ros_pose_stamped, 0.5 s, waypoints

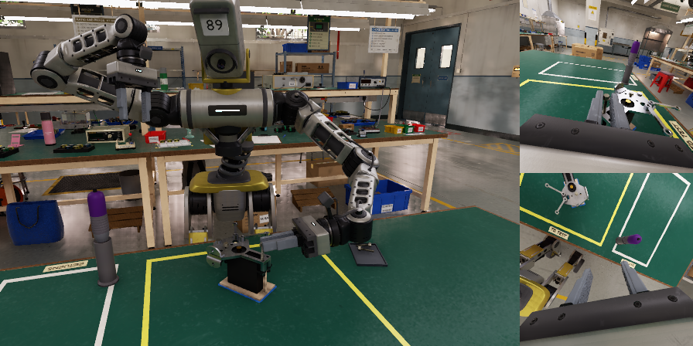R 306 -230 1138, 24 1 -97, 72 -67 18, 52. L 527 69 888, 8 -99 -11, -99 -8 -6, 13. Base. Camera 1174 -16 1234, -95 10 -28, 11 99 -1
right_pose: {position: {x: 0.3064, y: -0.2300, z: 1.1384}, orientation: {x: 0.906, y: 0.405, z: 0.113, w: 0.047}}
right_gripper: {position: 0.0519}
left_pose: {position: {x: 0.5269, y: 0.0688, z: 0.8876}, orientation: {x: 0.531, y: -0.521, z: 0.506, w: 0.436}}
left_gripper: {position: 0.0134}
base: {forward: 0.0000, left: 0.0000, turn_left: 0.000}

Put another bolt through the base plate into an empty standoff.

right_pose: {position: {x: 0.3066, y: -0.2300, z: 1.1383}, orientation: {x: 0.906, y: 0.405, z: 0.112, w: 0.047}}
left_pose: {position: {x: 0.5283, y: 0.0692, z: 0.8839}, orientation: {x: 0.532, y: -0.522, z: 0.505, w: 0.435}}
left_gripper: {position: 0.0086}
